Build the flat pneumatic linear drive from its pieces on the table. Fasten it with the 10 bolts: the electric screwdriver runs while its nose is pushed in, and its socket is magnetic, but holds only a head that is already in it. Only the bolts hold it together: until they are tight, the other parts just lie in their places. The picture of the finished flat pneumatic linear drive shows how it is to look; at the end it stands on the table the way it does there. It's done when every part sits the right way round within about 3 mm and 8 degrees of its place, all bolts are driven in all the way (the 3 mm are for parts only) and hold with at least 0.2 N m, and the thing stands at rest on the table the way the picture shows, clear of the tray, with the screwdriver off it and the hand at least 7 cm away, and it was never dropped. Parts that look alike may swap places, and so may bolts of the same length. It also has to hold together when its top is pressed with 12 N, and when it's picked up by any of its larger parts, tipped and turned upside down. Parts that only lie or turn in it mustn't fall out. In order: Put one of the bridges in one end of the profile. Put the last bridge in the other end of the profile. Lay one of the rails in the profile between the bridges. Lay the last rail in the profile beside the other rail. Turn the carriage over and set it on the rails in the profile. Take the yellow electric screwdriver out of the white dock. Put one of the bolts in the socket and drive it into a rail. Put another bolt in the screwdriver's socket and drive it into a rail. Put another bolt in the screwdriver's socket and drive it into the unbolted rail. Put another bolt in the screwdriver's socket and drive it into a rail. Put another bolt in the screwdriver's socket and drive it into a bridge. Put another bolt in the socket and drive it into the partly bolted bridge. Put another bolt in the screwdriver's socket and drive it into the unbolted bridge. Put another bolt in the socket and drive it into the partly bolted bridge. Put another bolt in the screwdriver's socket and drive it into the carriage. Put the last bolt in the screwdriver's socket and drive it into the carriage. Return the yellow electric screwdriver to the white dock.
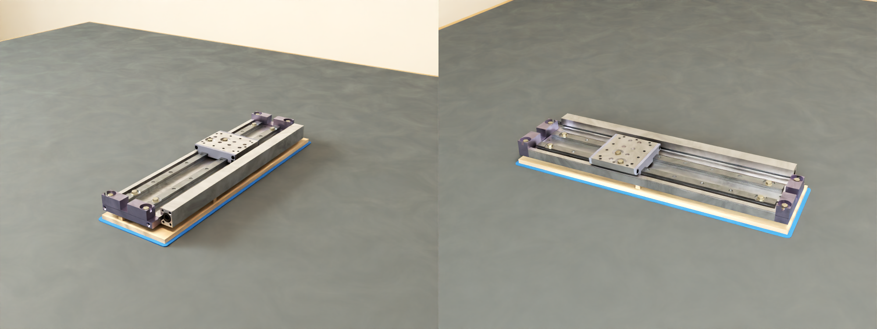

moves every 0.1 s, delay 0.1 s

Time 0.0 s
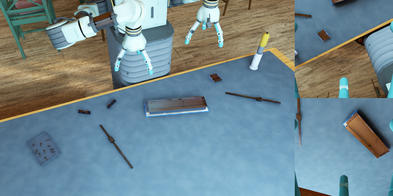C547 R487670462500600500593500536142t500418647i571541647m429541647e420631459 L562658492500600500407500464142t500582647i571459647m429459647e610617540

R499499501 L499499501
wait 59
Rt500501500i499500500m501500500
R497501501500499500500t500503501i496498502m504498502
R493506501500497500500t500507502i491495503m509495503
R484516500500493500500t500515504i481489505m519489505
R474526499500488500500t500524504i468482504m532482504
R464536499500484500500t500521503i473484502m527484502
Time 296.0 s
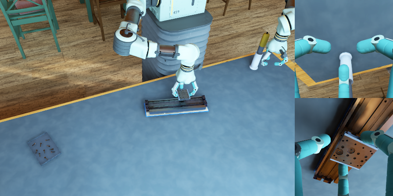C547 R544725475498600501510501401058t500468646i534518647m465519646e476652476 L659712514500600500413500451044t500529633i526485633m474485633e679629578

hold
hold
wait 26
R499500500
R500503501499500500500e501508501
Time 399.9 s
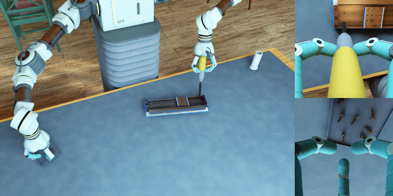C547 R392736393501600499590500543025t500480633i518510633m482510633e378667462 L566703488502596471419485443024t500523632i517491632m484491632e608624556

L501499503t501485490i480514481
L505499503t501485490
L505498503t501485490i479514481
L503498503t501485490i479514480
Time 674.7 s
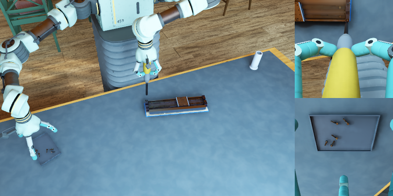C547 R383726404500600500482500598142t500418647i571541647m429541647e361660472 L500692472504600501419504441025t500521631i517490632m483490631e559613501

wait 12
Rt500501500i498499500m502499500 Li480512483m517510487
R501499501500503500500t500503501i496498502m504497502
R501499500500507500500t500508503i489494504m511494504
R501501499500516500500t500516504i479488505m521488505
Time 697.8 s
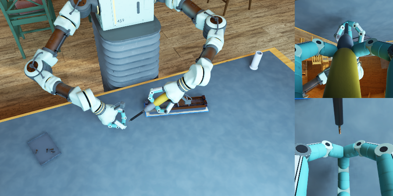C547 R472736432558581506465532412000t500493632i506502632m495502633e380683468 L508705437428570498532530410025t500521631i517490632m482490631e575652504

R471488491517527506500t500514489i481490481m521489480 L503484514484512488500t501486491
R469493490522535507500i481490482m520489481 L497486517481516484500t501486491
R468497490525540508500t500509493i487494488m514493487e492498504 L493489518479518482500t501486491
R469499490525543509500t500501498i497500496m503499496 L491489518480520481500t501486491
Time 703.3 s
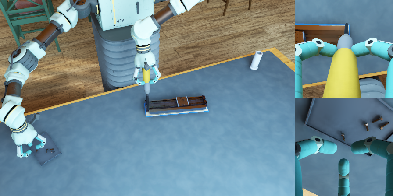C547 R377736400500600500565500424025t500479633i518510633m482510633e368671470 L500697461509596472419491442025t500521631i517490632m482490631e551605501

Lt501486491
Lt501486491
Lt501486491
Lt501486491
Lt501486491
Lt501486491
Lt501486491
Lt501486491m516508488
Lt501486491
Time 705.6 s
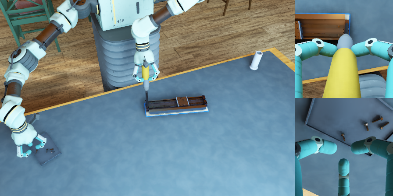C547 R377736400500600500565500424025t500479633i518510633m482510633e368671470 L499701470509596472419491442025t500521632i517490632m482489631e551605500

Lt501486491
Lt501486491
Lt501486491
Lt501486491
L501499501499500500500t501486491
L502500500t501486491
L503500501t501486491
L503500502t501486491m516509488
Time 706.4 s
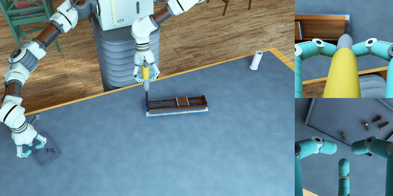C547 R377736400500600500565500424025t500479633i518510633m482510633e368671470 L499701470509595471419490442025t500521632i517490632m482489631e551606500

L503499502t501486491
L502499502t501486491
L499499502t501486491
L496499502t501486491
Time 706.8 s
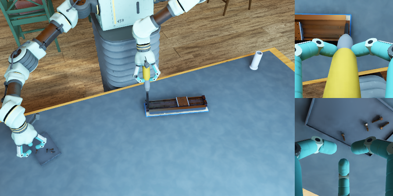C547 R377736400500600500565500424025t500479633i518510633m482510633e368671470 L500702470509595471419490442025t500521632i517490632m482489631e551606501

L495499502t501486491
Lt501486491i480513483
L501499503t501486491
L505498503t501486491
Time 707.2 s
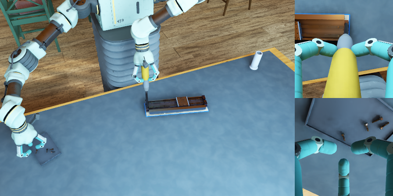C547 R377736400500600500565500424025t500479633i518510633m482510633e368671470 L498702470509595471419490442025t500521631i517490632m483489631e550606500

L506498503t501486491
L504499503t501486491
L499499503t501486491
L495499502t501486491
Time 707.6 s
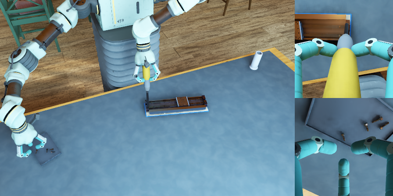C547 R377736400500600500565500424025t500479633i518510633m482510633e368671470 L500702471509595471419490442025t500521632i517490632m483489631e551606501

L495498502t501486491
L497498502t501486491
L501498503t501486491
L504498503t501486491
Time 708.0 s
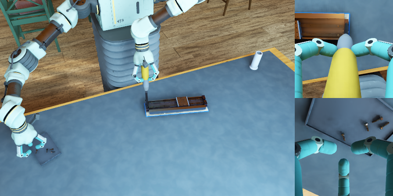C547 R377736400500600500565500424025t500479633i518510633m482510633e368671470 L498702471509595471419490442025t500521632i517490632m483489631e550606500

L504499503t501486491
hold
L500498498503500501500t501486491
L501496492507500501500t501486491
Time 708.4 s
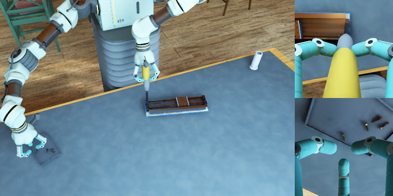C547 R377736400500600500565500424025t500479633i518510633m482510633e368671470 L499702471509595471419490442025t500521632i517491632m483489631e551606500

L502496487510500501500t501486491
L502496485511500501500t501486491
L502496485511500501500t501486491
L502497485511500502500t501486491
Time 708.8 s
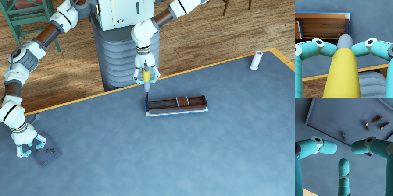C547 R377736400500600500565500424025t500479633i518510633m482510633e368671470 L499702467508598481419495441025t500521632i517491632m483489631e552608500

L502498485511500502500t501486491
L503498485510500501500t501486491
L502498489508500501500t501486490
Lt501486490
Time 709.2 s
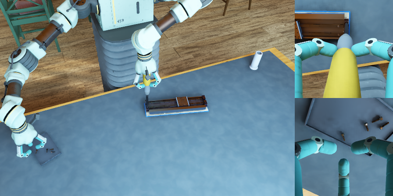C547 R377736400500600500565500424025t500479633i518510633m482510633e368671470 L500702462506600495419502441025t500521632i517491632m483489631e551611498

Lt501486491
Lt501486491
Li480512483
Lt501486490
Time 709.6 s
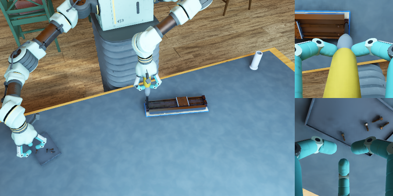C547 R377736400500600500565500424025t500479633i518510633m482510633e368671470 L500702460505600499419504441025t500521632i517491632m483489631e550613497

Lt501486491
Lt501486491m515510488e511525495
L501500501t501486491
L501503501t501486491
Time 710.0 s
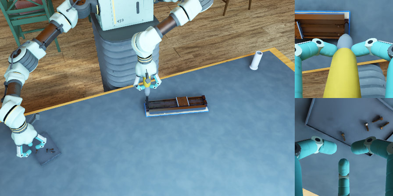C547 R377736400501600500565500424025t500479633i518510633m482510633e368671470 L500701460506600499419504441025t500521632i517490632m482489631e551614497

L501504501t501486491
L500505502t501486491
L500505502t501486491i480513483
Lt501486491
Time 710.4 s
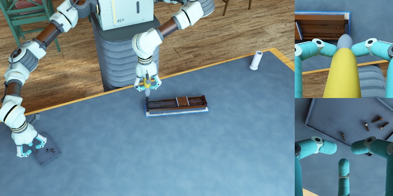C547 R377736400500600500565500424025t500479633i518510633m482510633e368671470 L500703460505600498419503441025t500521631i516490632m482490631e553619496

Lt501486491
L501503501t501486491
L501504502t501486491
Lt501486491
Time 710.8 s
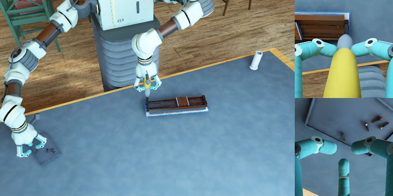C547 R377736400500600500565500424025t500479633i518510633m482510633e368671470 L500703460505600499419504441025t500521631i516490632m482490631e553620496

Lt501486491
Lt501486491
Lt501486491
Lt501486491
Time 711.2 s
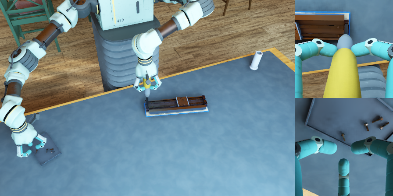C547 R377736400500600500565500424025t500479633i518510633m482510633e368671470 L500703460505600498419503441025t500521631i516490632m482490631e553620496

Lt501486491
Lt501486491
R501499502t500501500i499499499m501500500 Lt501486491
R501503502i500500499 L501504502t501486491m516509488
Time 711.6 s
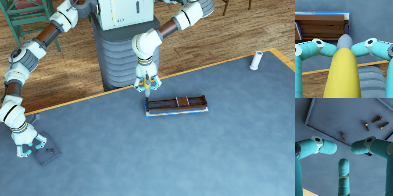C547 R377736400500600500565500424025t500479633i518510633m482510633e368671470 L500703460505600498419503441025t500521631i516490632m482490631e553620496

R501509501500499501500t500503500i498499500m502499500 Lt501486491
R501517501500498501500t500502499i497498499m503498499 Lt501486491
R501521501500497500500t500505497i493496496m506496496 Lt501486491
R501519501t500506496i491495494m509495494 L501504501t501486491
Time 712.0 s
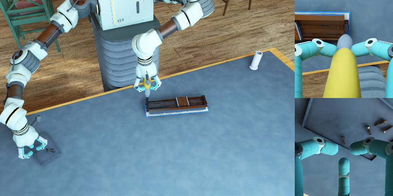C547 R377740400500600500566500425020t500482632i515509632m484509632e369672470 L500704460505600498419503441025t500521631i516490632m482489631e553620496

R501514501t500499501i502501501m499501501 Lt501486491
R501508501 Lt501486491
R501505502m495503504 Lt501486491
Rm496502503 Lt501486491
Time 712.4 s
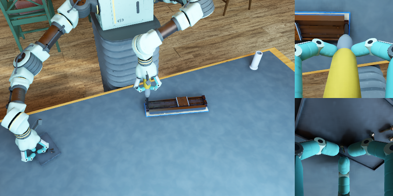C547 R378745400500600500567499426016t500483632i514508631m488507630e371675470 L500704460505600499419503441025t500521631i516490632m482489631e553620496

Rm496502504 L500504502t501486491
Rm495503505 Lt501486491
Rt500505500i496498500m501500503 Lt501486491
Lt501486491
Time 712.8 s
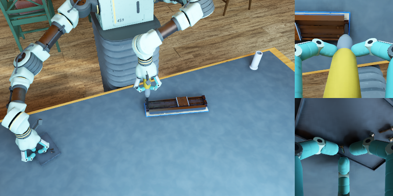C547 R378745400500600499567499426018t500482632i516509632m487507630e371675470 L500704460505600498419503441025t500521631i516490632m482489631e553620496

Rt500505500m501499503 L501504501t501486491
Rt500504500i496498500m502499502 Lt501486491
Rt500504500i496498500 Lt501486491
Rt500504500i496498500m502499502 L500504502t501486491
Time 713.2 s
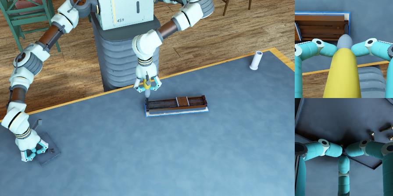C547 R378745400500600499567499426008t500489632i511506632m489506630e371675470 L500704460505600498419503441025t500521631i516490632m482489631e553620496

Rt500504500i496498500 Lt501486491
R500501503t500504500i496498500m502499502 Lt501486491
R500499503t500502500i498499500 Lt501486491
R500495503t500501499i498498498m501500500 Lt501486491
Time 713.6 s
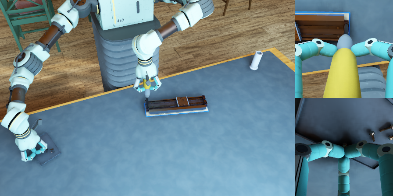C547 R378745400500600499567499426002t500493633i507505633m490506631e371675470 L500704460505600498419503441025t500521631i516490632m482489631e553621496

R500489503t500502497i496497496m502499499 L501504502t501486491
R500482503t500504498i495496497m502499499 Lt501486491
R500480502i496496497 Lt501486491
R501483502 Lt501486491
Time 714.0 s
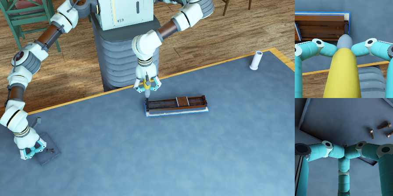C547 R377741400500600500567500426000t500493632i506505632m491505630e370674470 L500705460505600499419504441025t500521631i516490632m482489631e553621496

R501488501 Lt501486491
Lt501486491
L501504502t501486491
Lt501486491
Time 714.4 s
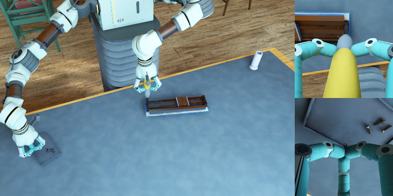C547 R377738400500600500567500426000t500493633i506505633m491505631e368672470 L500705460505600498419503441025t500521631i516490632m482489631e553621496

Lt501486491
Lt501486491
Rt500503497 L500504502i485519484m519504488
Ri497495496 Lt501486490i487521483m521501488
